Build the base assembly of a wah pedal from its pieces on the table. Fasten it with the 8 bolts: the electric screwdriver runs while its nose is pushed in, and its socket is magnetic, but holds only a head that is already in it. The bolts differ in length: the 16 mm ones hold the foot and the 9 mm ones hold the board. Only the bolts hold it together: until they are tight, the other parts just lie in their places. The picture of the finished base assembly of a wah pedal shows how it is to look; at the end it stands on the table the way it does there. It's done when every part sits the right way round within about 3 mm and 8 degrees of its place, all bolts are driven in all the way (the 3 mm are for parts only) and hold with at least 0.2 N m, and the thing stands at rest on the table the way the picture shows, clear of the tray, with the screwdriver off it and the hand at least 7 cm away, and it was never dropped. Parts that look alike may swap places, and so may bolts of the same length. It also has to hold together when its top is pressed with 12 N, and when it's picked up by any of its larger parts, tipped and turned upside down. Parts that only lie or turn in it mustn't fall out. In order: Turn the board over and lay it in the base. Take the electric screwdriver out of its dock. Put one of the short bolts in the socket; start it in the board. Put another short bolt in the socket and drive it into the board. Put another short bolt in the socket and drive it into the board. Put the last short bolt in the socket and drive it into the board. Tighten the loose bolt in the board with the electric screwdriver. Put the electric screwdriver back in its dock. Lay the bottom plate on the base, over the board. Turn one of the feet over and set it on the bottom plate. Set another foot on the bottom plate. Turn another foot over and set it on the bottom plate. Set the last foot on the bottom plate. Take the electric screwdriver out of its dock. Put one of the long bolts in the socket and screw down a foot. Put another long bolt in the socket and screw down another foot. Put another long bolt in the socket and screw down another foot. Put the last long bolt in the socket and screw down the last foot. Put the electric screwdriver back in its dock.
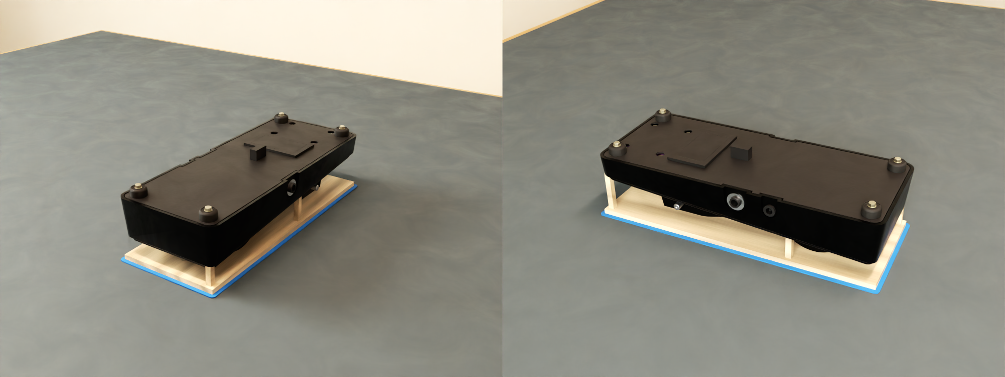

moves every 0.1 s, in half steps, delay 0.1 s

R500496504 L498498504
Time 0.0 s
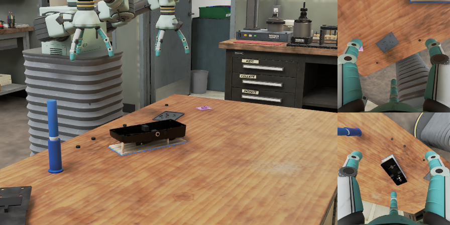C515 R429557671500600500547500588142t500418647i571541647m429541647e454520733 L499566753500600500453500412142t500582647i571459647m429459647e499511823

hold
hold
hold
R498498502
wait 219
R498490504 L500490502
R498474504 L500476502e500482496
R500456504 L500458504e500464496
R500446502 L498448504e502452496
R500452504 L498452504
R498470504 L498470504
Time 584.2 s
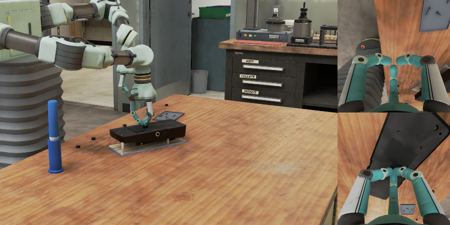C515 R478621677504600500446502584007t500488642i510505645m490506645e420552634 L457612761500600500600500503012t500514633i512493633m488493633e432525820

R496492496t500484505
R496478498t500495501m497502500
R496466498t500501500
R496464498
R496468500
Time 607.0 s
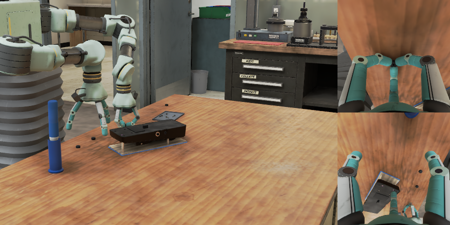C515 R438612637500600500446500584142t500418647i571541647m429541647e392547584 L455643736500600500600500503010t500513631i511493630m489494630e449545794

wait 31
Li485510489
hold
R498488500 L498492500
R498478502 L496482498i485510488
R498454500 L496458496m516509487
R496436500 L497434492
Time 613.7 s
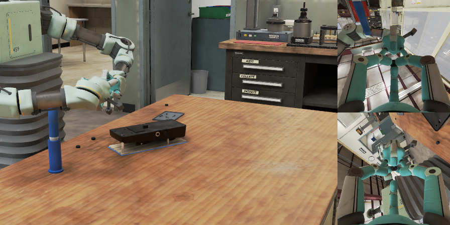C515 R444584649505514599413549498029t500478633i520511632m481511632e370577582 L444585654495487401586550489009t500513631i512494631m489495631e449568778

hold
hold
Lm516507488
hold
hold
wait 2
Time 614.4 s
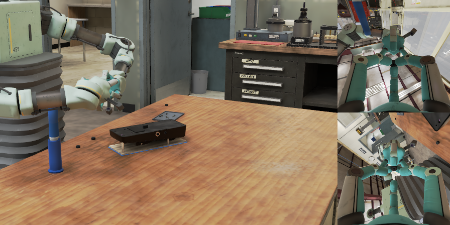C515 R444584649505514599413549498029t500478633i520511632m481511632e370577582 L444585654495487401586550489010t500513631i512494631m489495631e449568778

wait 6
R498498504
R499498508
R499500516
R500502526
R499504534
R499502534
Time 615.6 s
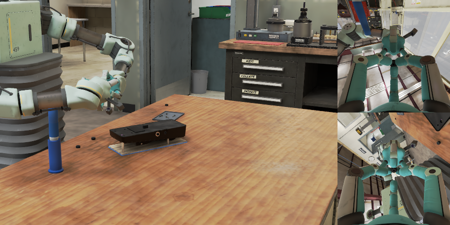C515 R444585653505514599413549498029t500478633i519511632m481511632e371578583 L444585654495487401586550489010t500513631i512494631m489495631e449568778

R499502530
R498500522 Lm516507488
R499500514
hold
hold
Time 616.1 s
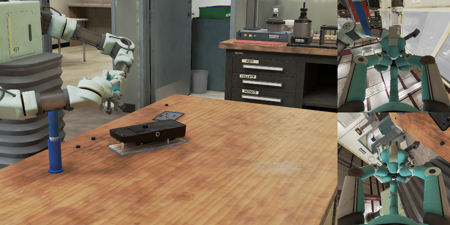C515 R444585657505514599413549498029t500478633i519511632m481511632e372579584 L444585654495487401586550489010t500513631i512494631m489495631e449568778

R498498502
hold
hold
hold
hold
Li483509487
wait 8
Rt500504500i496498500m504497500
Rt500506500i495497500m505497500
Rt500502498i496498498m503498498
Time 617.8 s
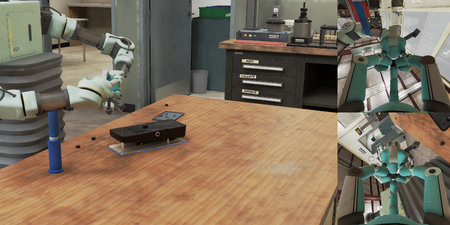C515 R444585657505514599413549498025t500480633i518510633m482510632e372580584 L444585654495487401586550489010t500513631i512494631m489495631e449568778

Rt500505497i492496496m507496496 Li483509486
Rt500508495i489494493m510494493
hold
Rm508496496
Rt500506497m508496496
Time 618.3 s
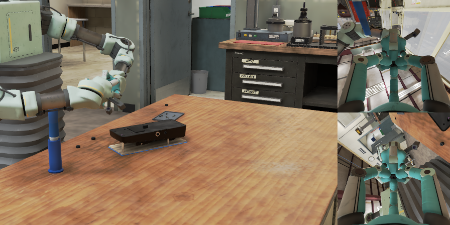C515 R444585657505514599413549498012t500485631i512506630m488507630e372580584 L444585654495487401586550489010t500512631i512494631m489494631e449568778

Ri492496495
hold
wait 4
Lt500494497i491505494m509504495
Lt500501500i499500500m501500500
Lt500502500i501499500m499499500
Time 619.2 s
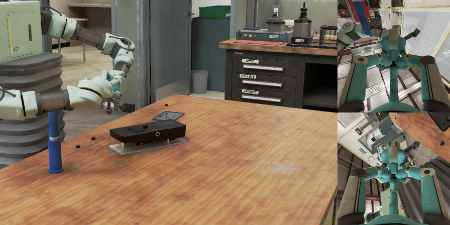C515 R444585657505514599413549498012t500486631i512506630m488507630e372579584 L444585654495487401586550489010t500513631i512494631m489494631e449568778

L498496500t500503500i502499500m498499500
Lt500503499i503498499m497499499
Rm508496495 Lt500506500i505497500m494497500
Lt500506501i506496501m493497501
Li504498501m495497501
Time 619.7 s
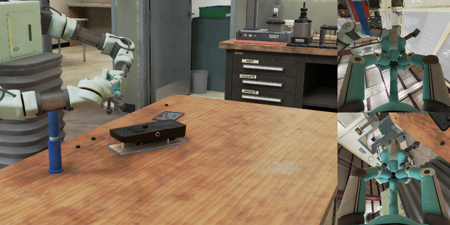C515 R444585657505514599413549498011t500486631i512506630m488506630e372579584 L444585654495487401586550489023t500520631i517490631m483491631e449567778

Li502499501
Lm500499501
hold
Ri491497495
hold
hold
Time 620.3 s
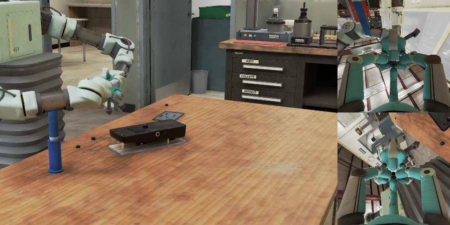C515 R444585657505514599413549498011t500486631i512506631m488506630e372580584 L444585654495487401586550489028t500522632i519489632m481489633e449567778

hold
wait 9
Rt500504498
Ri491497494m509497494
hold
hold
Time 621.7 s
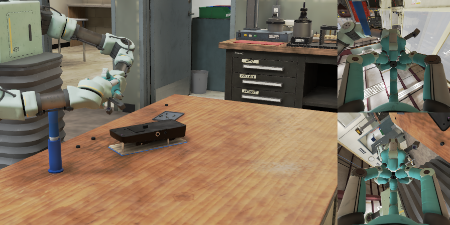C515 R444585657505514599413549498011t500486631i512506631m488506630e372579584 L444585654495487401586550489028t500522632i519489632m481489633e449567778

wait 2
L498498506
R498498498498500500500 L497500516
R501502492492500499500 L499502532
R507510489480500500500 L503504554502500500500e497472540
R513520487466500501500 L510508577508500499500
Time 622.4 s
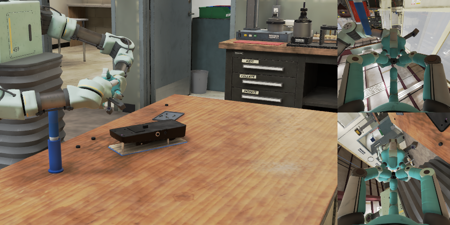C515 R445586656505518598413549496011t500486631i512506631m488506630e372578583 L445586658495487401586550489028t500522632i519489632m481489633e448566782

R521534490446500503500 L518510600514500499500
R525548492431500504500 L523516612522500498500
R530556499419500505500 L530516617528500498500e489408581
R534560501413500505500 L534516617532502499500
R536564503411500505500 L536518617534502499500
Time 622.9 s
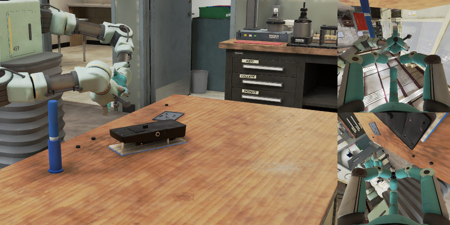C515 R450598654504562578411538474011t500486631i512506631m488507630e382564582 L450590681495503400587550497028t500522632i519489632m481489633e446550800

R536564501411500505500 L536518617536502499500e475410562
R536566503411500505500 L536520617538500497500e467424561
R534564503413500503500 L538518616538500497500e465432555
R532560503419500503500 L538518616536500497500e466438545
R526550502432500502500 L541518614536500497500e469442538
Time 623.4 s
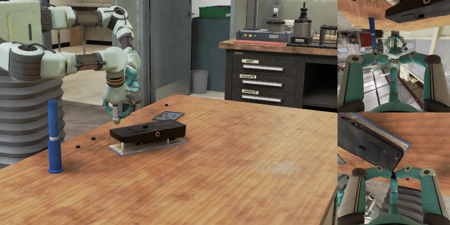C515 R458614653500597525411512457011t500486631i511507631m488507630e402550595 L459595707495530405587548510028t500522632i519489632m481489633e438533814

R520536502448500502500 L539520614536500497500e469450532
R512522499464500501500 L539520612538502499500e472458528
R504510498 L537520611538502499500
L537518611538502499500
L537518613538500497500
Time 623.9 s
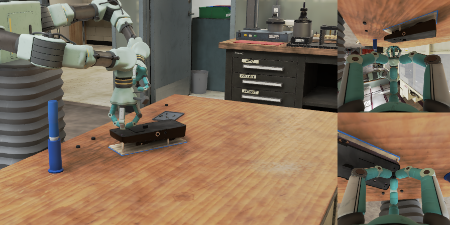C515 R462619652499600500410499456011t500486631i511507631m488507630e410546606 L468600732495554416588542522028t500522632i519489632m481489633e431524821

R496500500 L537520613538500497500
L539520614538500497500
R498498500 L539520614538500497500e487508513
L539520612538502499500e491514509
L539520612538500499500e493520507
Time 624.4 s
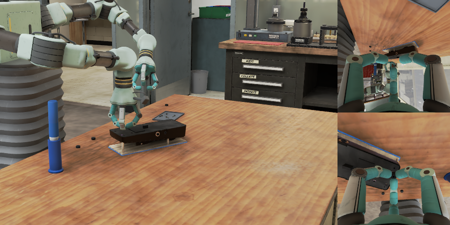C515 R462620652499600500410499455011t500486631i511507631m488507630e410547606 L476606758497575434588533533028t500522632i519489632m481489633e425525827

L537520611538502499500e500518502
L539518612536500497500e502520500
L537518613536500497500e506520497
Ri491496493 L537520613536500497500e511522493
L537520613538500497500e515524489
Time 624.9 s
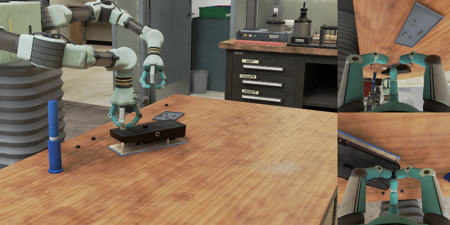C515 R462620652499600500410499455011t500486631i511507631m488507630e410547606 L485612783498590456589522541028t500522632i519489632m481489633e424530828

L539516612538502497500e521520484
L537518611538500497500
L537520611538500497500
L535522609536500497500
L534526603534500499500e539520465
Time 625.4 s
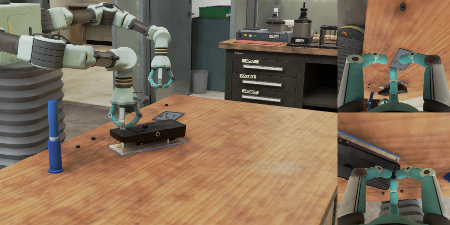C515 R462619652499600500410499455011t500486631i511507631m488507630e410547606 L494617809499598482589509545028t500522632i519489632m481489633e428532824

L529532589530500499500
L522542570524500498500
L514556547518500498500
L506564525
L499566510506500499500
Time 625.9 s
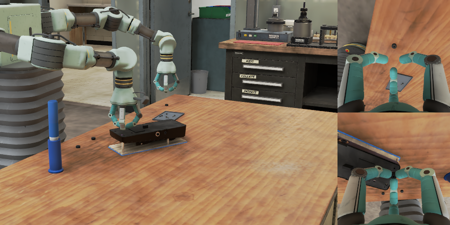C515 R462620652499600500410499455011t500486631i511507631m488507630e410548605 L499627824500600499589501545028t500522632i519489632m481489633e434539818

L496558502
L496542498
L496528496
hold
hold
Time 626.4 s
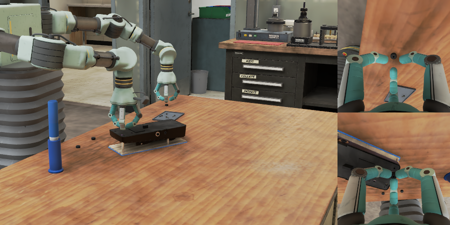C515 R462620652499600500410499455011t500486631i511507631m488507630e410548605 L499637824500600500589500545028t500522632i519489632m481489633e436545816

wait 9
Rm509496494
hold
hold
hold
hold
hold
hold
R496500498
R496506498
R496510498
R498514498t500503499
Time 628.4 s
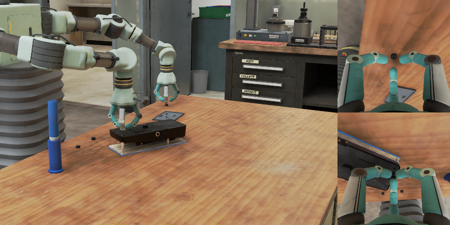C515 R462621652499600500410499455011t500486631i511507631m488507630e410548605 L499637824500600500589500545028t500522632i519489632m481489633e436545816

R498514498
R496516498
R496514498t500504498
hold
Ri491497494
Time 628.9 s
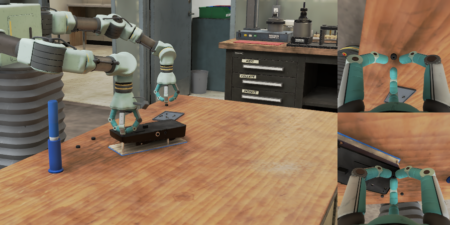C515 R461624652499600500410499455011t500486632i511506631m488507630e410550606 L499637824500600500589500545028t500522632i519489632m481489633e436545816

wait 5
R496500498
R496502498
hold
R498502500t500503498i492497494m509497494
Rt500502499i496499498m504499498
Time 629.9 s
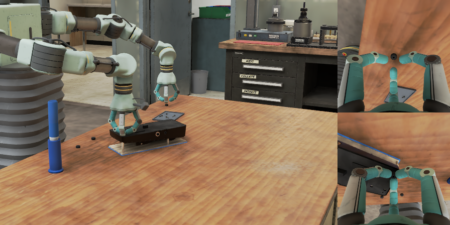C515 R461625651499600500410499455011t500486632i511506631m488507630e410551606 L499637824500600500589500545028t500522632i519489632m481489633e436545816

R498500500t500499500i501500500m499500500
Rt500498500i502501500m498501500
Rt500497500i503502500m497501500
Rt500497500i503502500m497502500
Rt500497500i503502501m497502501
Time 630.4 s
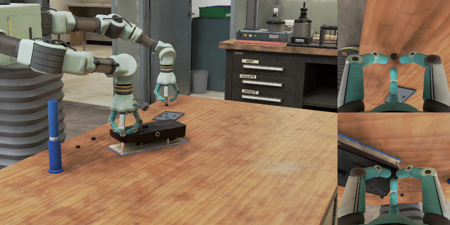C515 R462625652499600500410499455017t500483632i514508631m486508630e410551606 L499637824500600500589500545028t500522632i519489632m481489633e436545816

Rt500497500i503501501
Rt500498501m498501502
Ri502501501
Rt500498501i502502501m498501501
R496492500t500498500i502502501m497502500
R496486498
R496480498
